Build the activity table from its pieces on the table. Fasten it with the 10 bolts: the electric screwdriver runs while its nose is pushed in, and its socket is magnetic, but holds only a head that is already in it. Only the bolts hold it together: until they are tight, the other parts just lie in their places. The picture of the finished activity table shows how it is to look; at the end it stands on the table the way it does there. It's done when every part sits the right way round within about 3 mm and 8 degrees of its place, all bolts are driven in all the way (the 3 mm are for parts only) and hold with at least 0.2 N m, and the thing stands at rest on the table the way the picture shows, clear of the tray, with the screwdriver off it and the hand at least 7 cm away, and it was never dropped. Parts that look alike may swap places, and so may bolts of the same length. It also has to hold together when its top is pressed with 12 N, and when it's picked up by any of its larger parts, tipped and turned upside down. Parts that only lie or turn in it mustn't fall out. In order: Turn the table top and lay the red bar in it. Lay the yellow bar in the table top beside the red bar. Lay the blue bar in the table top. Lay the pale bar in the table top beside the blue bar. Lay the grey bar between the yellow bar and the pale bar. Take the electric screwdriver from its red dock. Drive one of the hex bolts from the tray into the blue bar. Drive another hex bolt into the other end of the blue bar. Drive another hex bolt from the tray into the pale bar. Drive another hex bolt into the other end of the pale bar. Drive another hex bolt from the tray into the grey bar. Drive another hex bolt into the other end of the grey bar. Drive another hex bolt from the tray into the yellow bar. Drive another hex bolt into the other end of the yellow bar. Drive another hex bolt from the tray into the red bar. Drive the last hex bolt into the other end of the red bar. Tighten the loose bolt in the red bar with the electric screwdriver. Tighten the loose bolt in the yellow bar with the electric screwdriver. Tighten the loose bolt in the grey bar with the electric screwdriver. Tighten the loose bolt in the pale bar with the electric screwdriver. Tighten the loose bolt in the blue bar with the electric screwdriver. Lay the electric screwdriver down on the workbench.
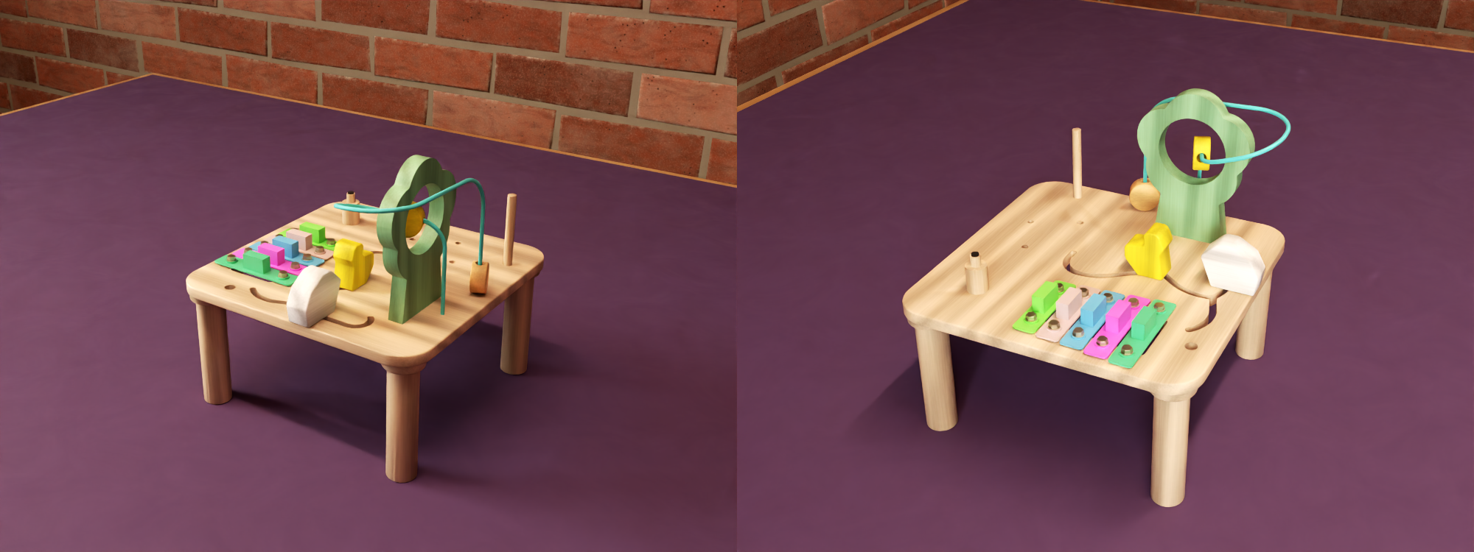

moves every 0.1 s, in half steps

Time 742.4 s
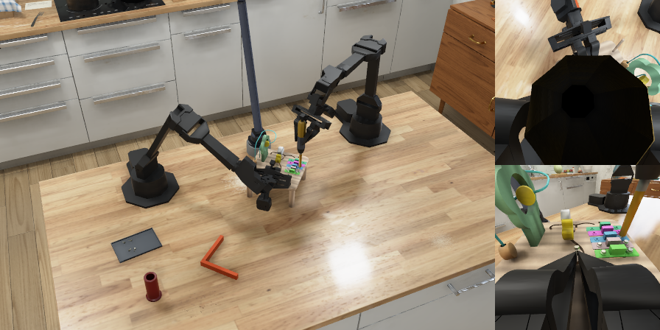C539 R523802618532540586593501464002 L542773619465588468436502576028

R497504495
L500500500
L495488495
L490478490
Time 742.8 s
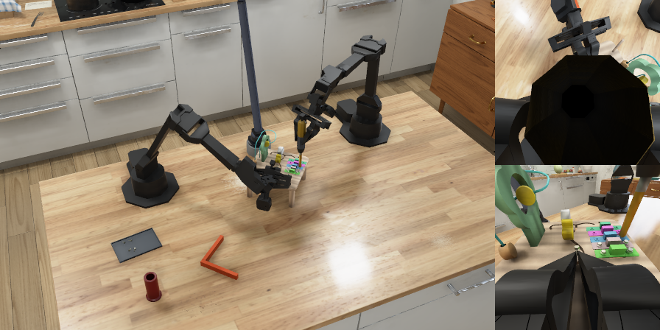C539 R523802618532540586593501464002 L542773619465588469436501577028

L487470484
L486460482
R497502496 L488452482
L491446486
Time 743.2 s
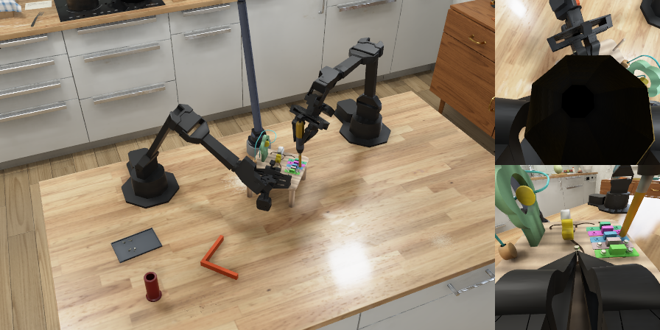C539 R523802618532540586593501464002 L541772618468591473436500577028

L494442489
L492450493
R499500494500500500500 L489462496
R502488491505500497500
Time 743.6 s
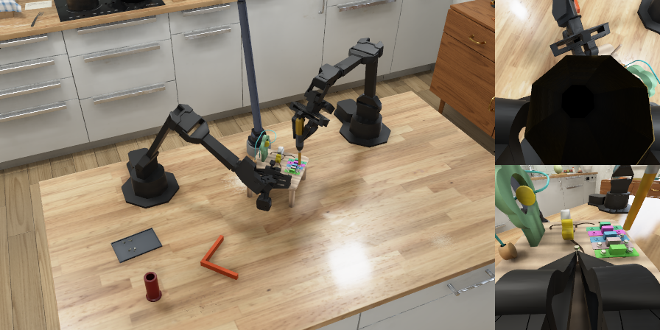C539 R523802618532539586593501464002 L540769617468590472436501577028

R506478491511500496500
R508472488517500492500
R510470488520500488500
R508470490521502485500
